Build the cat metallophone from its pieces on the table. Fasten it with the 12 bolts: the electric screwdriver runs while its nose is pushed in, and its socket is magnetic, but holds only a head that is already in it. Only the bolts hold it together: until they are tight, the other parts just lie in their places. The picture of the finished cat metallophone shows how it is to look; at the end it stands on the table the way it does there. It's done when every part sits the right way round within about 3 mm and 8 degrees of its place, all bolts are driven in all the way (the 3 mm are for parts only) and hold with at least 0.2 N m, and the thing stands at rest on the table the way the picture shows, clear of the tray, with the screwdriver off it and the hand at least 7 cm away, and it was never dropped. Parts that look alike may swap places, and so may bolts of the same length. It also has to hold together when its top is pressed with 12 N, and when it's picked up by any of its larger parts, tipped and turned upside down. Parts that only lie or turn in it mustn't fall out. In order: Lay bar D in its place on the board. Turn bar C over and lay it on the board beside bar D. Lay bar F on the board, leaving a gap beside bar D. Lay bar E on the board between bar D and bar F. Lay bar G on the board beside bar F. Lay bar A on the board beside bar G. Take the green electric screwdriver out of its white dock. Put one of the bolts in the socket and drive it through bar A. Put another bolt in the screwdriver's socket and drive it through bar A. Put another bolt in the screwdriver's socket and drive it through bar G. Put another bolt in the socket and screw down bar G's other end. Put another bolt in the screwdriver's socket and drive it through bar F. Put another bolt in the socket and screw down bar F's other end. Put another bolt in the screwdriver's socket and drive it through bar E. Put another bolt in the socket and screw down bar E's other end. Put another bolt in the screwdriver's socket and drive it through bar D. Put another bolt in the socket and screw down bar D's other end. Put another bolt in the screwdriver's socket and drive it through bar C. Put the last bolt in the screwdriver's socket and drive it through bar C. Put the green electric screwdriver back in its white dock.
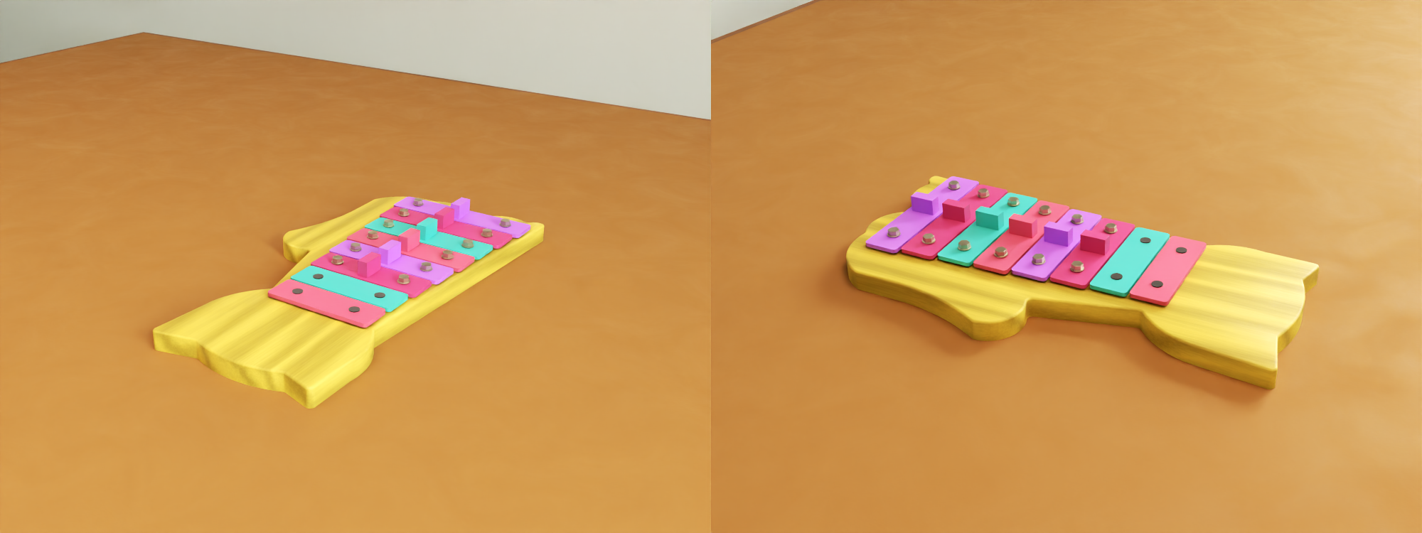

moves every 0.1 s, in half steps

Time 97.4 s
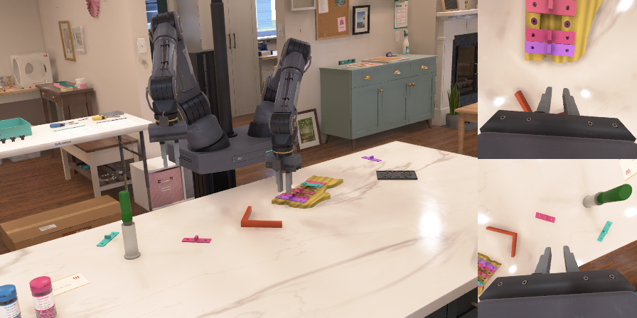C516 R439611623500600501401500489024e438511691 L528649659500600500581501441024e546541715

R454518505500548500500 L548488561500504500500
R442524507500558500500 L558486575500504500500
R434528506498564500500 L562484582500506500500
R436528504498566500500 L562486582500506500500
R438532504500566500500 L562488582500506500500
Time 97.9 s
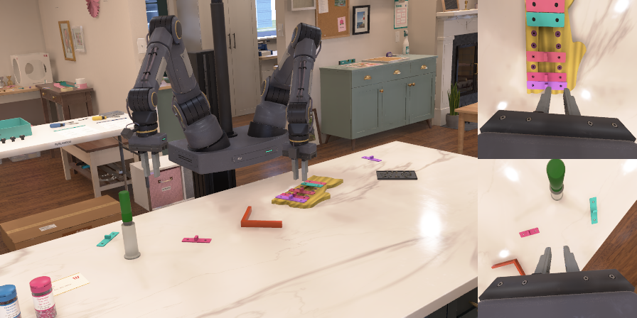C516 R423619624501600500411500546024e437514687 L544646679500600500578500437024e557530728

R438536504500566502500 L562486582
R436538504500564502500 L562484582500504500500
R436542504500564500500 L564486584500506500500
R434548504498566500500 L566490586502506500500
R432554506498566500500 L566492584502506500500
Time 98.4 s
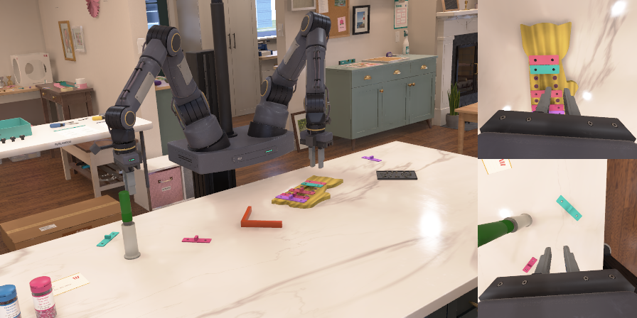C516 R405631625500600500456500590024e436521677 L561643702499600500575500433024e568521745

R434556508500564500500 L562494582500506500500
R432558508500564502500 L560494584500506500500
R436556506498562502500 L562496584
R442556507498558500500 L564496584502504500500
R452550505500548500500 L564498584502506500500
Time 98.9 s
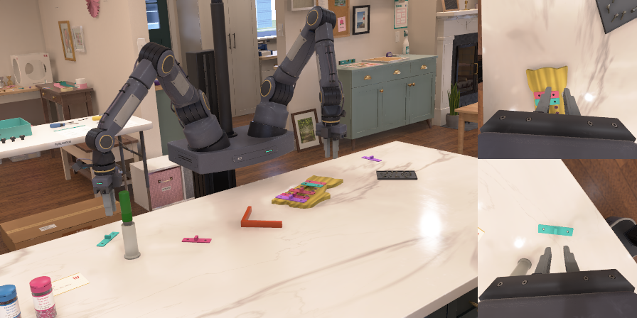C516 R387648626501600501513499599024e431534665 L579642724499600500571501430024e576517763

R464544505500538500500 L568502586500506500500
R480530506498522500500 L566504584500506500500
R490518504498510502500 L564504584500506498500
R496508502 L562506584500504498500
L562510584500504500500
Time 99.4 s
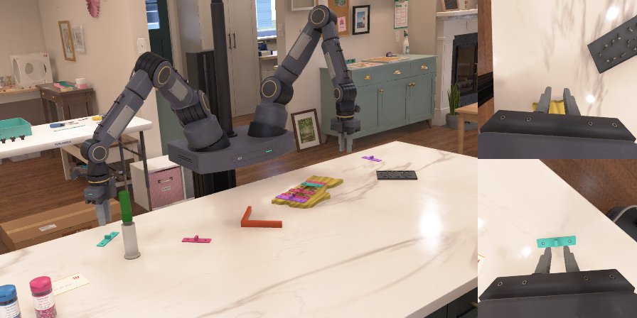C516 R383654627500600500528500596024e428542661 L596643747500600500567500426024e580516780

R500498502500500500500 L560510580500506500500
L562510582500506500500
L564510582500506500500
L564512582
L564516584502506498500
